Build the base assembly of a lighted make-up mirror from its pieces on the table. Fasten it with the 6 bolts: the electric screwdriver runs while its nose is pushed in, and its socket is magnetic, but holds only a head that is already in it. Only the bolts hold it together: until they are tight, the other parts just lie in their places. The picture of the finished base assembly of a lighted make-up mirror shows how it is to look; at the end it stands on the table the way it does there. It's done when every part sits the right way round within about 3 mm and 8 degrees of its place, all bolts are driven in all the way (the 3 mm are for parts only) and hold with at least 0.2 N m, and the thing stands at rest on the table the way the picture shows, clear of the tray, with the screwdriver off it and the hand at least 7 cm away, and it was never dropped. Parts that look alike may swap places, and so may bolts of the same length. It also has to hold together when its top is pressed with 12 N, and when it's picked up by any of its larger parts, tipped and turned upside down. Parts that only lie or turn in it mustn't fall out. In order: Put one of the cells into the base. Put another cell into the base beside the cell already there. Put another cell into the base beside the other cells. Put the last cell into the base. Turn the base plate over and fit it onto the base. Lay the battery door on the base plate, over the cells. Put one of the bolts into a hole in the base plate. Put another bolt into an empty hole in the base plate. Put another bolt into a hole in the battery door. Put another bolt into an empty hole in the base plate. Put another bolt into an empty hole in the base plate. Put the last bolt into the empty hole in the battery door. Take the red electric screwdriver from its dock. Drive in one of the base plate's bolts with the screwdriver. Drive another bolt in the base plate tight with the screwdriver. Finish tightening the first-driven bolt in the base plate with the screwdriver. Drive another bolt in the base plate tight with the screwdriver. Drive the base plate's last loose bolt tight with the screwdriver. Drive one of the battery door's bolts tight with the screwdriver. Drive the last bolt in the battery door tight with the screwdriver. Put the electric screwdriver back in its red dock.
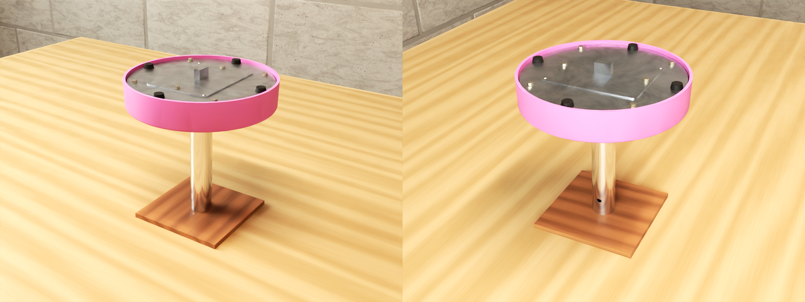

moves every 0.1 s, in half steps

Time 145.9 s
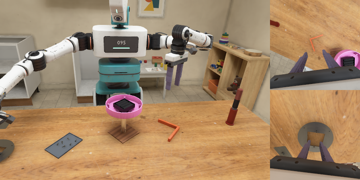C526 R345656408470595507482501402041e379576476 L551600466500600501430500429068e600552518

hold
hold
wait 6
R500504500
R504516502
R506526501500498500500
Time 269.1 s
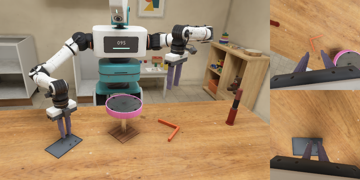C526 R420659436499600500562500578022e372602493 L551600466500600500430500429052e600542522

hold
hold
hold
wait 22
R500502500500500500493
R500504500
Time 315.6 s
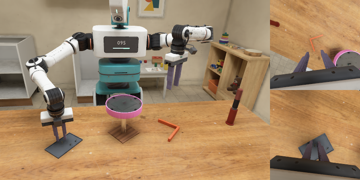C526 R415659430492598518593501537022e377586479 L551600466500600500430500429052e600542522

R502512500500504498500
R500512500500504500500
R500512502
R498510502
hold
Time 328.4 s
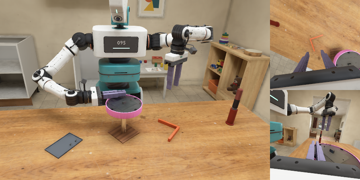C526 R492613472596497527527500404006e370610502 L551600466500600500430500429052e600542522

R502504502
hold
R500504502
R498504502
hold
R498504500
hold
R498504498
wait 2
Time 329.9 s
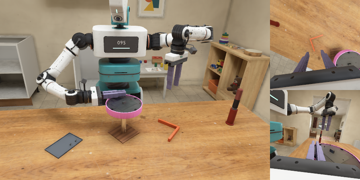C526 R492613472596498527527501404006e373615506 L551600466500600500430500429052e600542522

R504504498
hold
R502504502
hold
R500502504
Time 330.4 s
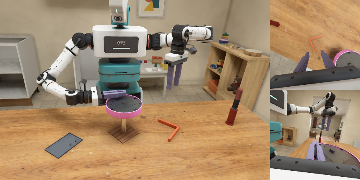C526 R492613472596498527527500404006e373616506 L551600466500600500430500429052e600542522

hold
hold
R498504502
hold
R496502502
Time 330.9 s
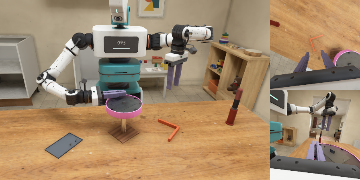C526 R492613472596498527527500404006e373615506 L551600466500600500430500429052e600542522

hold
R496502500
hold
R498504498
R498500496
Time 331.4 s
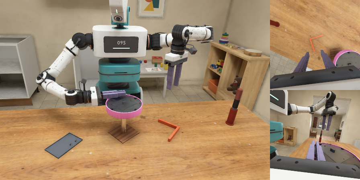C526 R491614473596498527527501404006e372615507 L551600466500600500430500429052e600542522

hold
R500500496
R499502494
hold
R501502494
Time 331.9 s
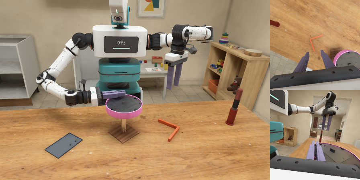C526 R491614472596498528528501404006e372615506 L551600466500600500430500429052e600542522

hold
R503502492
hold
R503504494
R505502493
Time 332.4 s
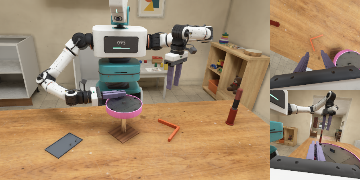C526 R491614472596498528528501404007e373615506 L551600466500600500430500429052e600542522

hold
R504502496
R502504498
hold
hold
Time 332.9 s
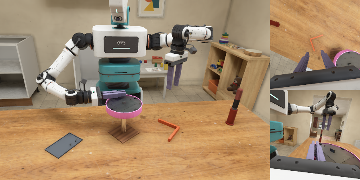C526 R491614472596499527527501404007e373615506 L551600466500600500430500429052e600542522

hold
hold
Re528538524
hold
R502506496
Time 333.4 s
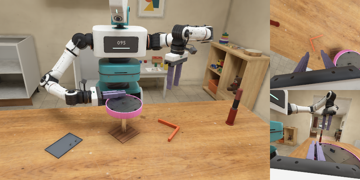C526 R491614472596499527527500404007e376620509 L551600466500600500430500429052e600542522

hold
hold
hold
hold
R502506498500502500514
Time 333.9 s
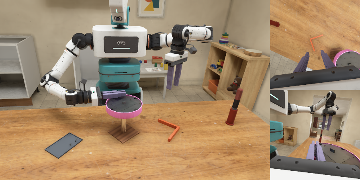C526 R491614472596499527527500404007e376620509 L551600466500600500430500429052e600542522

R502506498500502500509
hold
hold
hold
hold
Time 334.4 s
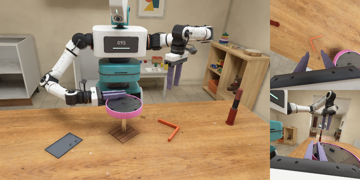C526 R492614472596499527527500404015e376620509 L551600466500600500430500429052e600542522

hold
hold
hold
hold
hold
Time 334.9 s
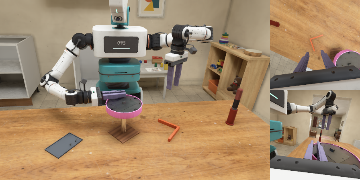C526 R492614472596499527527500404016e376620509 L551600466500600500430500429052e600542522

hold
hold
hold
hold
hold
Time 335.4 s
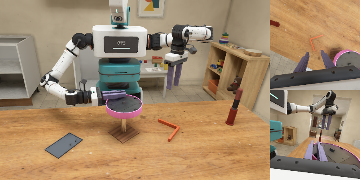C526 R492614472596499527527500404016e376620509 L551600466500600500430500429052e600542522

hold
hold
hold
hold
hold
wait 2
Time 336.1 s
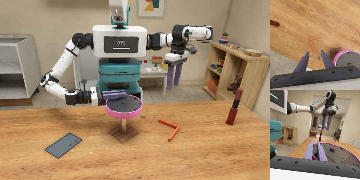C526 R492614472596499527527500404016e376620509 L551600466500600500430500429052e600542522

hold
hold
hold
hold
hold
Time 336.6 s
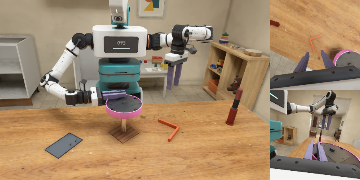C526 R492614472596499527527500404016e376620509 L551600466500600500430500429052e600542522

hold
hold
hold
hold
hold
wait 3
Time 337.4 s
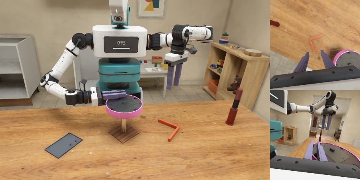C526 R492614472596499527527500404016e376620509 L551600466500600500430500429052e600542522

hold
hold
hold
hold
hold
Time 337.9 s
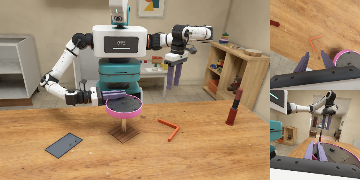C526 R492614472596499527527500404016e376620509 L551600466500600500430500429052e600542522

hold
hold
hold
hold
hold
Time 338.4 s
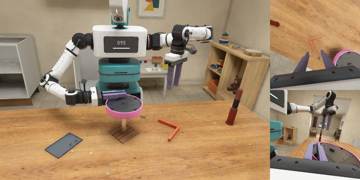C526 R492614472596499526526500404016e376620509 L551600466500600500430500429052e600542522

hold
hold
hold
hold
hold
hold
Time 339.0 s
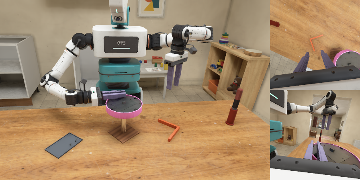C526 R492614472596499526526500404016e376620509 L551600466500600500430500429052e600542522

hold
hold
hold
hold
hold
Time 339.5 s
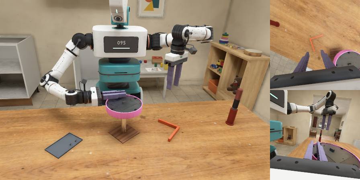C526 R492614472596499526526500404016e376620509 L551600466500600500430500429052e600542522

hold
hold
hold
hold
hold
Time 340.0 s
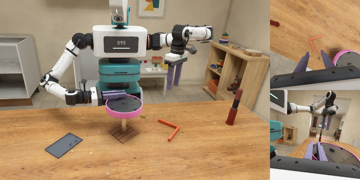C526 R492614472596499526526500404016e376620509 L551600466500600500430500429052e600542522

hold
hold
hold
hold
hold
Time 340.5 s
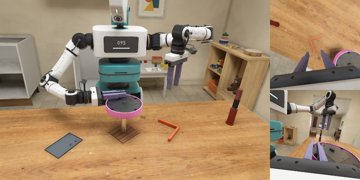C526 R492614472596499526526500404016e376620509 L551600466500600500430500429052e600542522

hold
hold
hold
hold
hold
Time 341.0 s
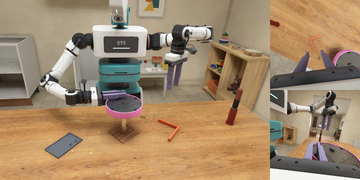C526 R492614472596499526526500404016e376620509 L551600466500600500430500429052e600542522

hold
hold
hold
hold
hold
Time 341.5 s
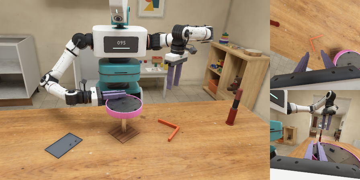C526 R492614472596499526526500404016e376620509 L551600466500600500430500429052e600542522

hold
hold
hold
hold
hold
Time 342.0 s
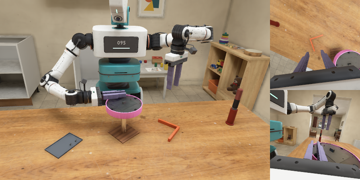C526 R492614472596499526526500404016e376620509 L551600466500600500430500429052e600542522

hold
hold
hold
hold
hold
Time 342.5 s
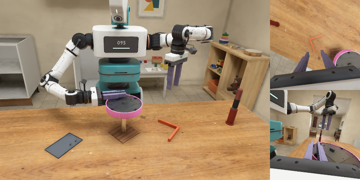C526 R492614472596499526526500404016e376620509 L551600466500600500430500429052e600542522

hold
hold
hold
hold
hold
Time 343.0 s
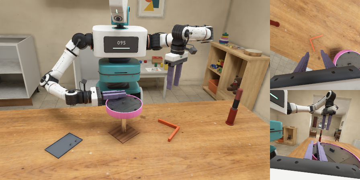C526 R492614472596499526526500404016e376620509 L551600466500600500430500429052e600542522

hold
hold
hold
hold
hold
hold
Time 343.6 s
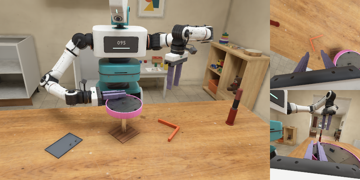C526 R492614472596499526526500404016e376620509 L551600466500600500430500429052e600542522

R498500500
R490484497502500500500
R479468490504500504507
R462464475512502517500
R449468462519504532500
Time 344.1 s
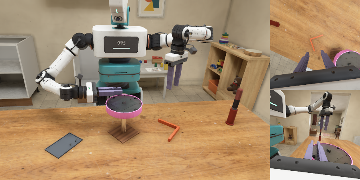C526 R485608468596507526525509404015e371615507 L551600466500600500430500429052e600542522

R444478455522508540500
R446490453524512542500
R446498453524514544500
R446500453522518544500
R448508454522520542500
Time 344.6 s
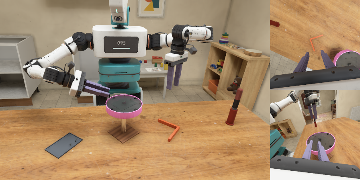C526 R470606455590541518503536407023e362595499 L551600466500600500430500429052e600542522

R448516456522522540500
R450526458520526540500
R450534458518528541500
R450540460516530541500
R453544464513532539500
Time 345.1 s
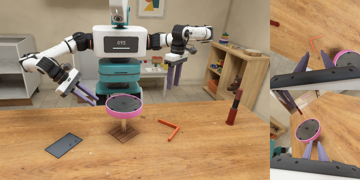C526 R457615444571570507464545418023e361585494 L551600466500600500430500429052e600542522

R455548466511534537500
R455552464509536535500
R455556464507538536500
R457560466505540534500
R457560468503542532500
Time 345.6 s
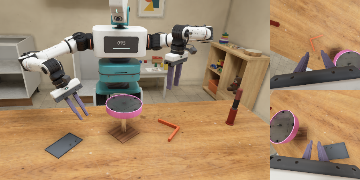C526 R444630434545589492425532442023e362583492 L551600466500600500430500429052e600542522

R455560466499542532500
R455562466497542530500
R455562466494544529500
R455562466492542527500
R461558469492538523500
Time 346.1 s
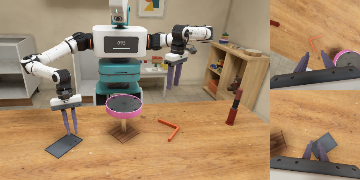C526 R432647425513596476403507476023e366585489 L551600466500600500430500429052e600542522

R472556478493528517500
R485550487495516508500
R493544495496506504500
R498534498
R500520500
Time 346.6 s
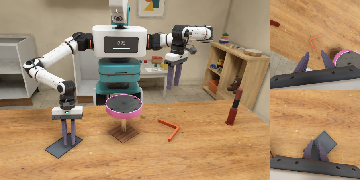C526 R429659422504596473401500487023e369590488 L551600466500600500430500429052e600542522

hold
hold
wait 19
R498502502500502500491
R498506502
R496508504500504500500
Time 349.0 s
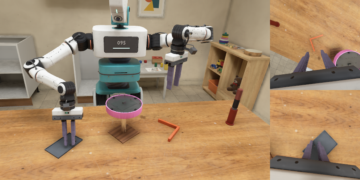C526 R429660422504596472401501488015e369591488 L551600466500600500430500429052e600542522

R496510504
R498510502500502500500
R498510498
R500508498
hold
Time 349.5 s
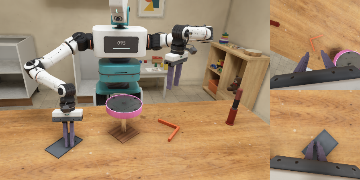C526 R429662423504596472401501489013e369591489 L551600466500600500430500429052e600542522

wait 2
R500500500502500500487
hold
R502500500500500500500
R500502500
hold
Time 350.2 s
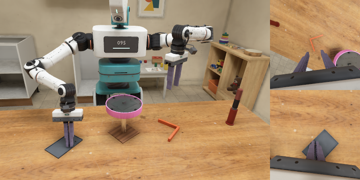C526 R429662423504596473401501489006e369592488 L551600466500600500430500429052e600542522

hold
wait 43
R500492500
R500474500
R508452499497494494500
R526434502497484486500
